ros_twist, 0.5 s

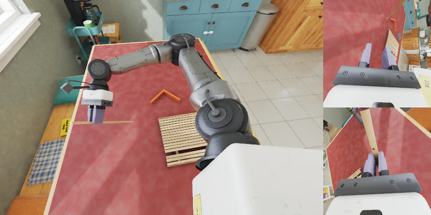R 420 -306 252, 0 84 -54, 94 -19 -30, 11. L 399 -17 208, -1 -89 -47, -66 -35 67, 30. Base. Head -85 54. Camera 166 -73 677, 5 -59 -81, -100 -9 0

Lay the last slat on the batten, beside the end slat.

right_twist: {linear: {x: 0.050, y: 0.226, z: 0.048}, angular: {x: 0.45, y: -0.24, z: 0.10}}
right_gripper: {position: 0.000}
left_twist: {linear: {x: 0.061, y: 0.043, z: -0.018}, angular: {x: -0.43, y: -0.71, z: -0.25}}
left_gripper: {position: 0.030}
cmd_vel: {linear: {x: 0.000, y: 0.000}, angular: {z: 0.000}}
head: {pan: 0.00, tilt: 0.00}
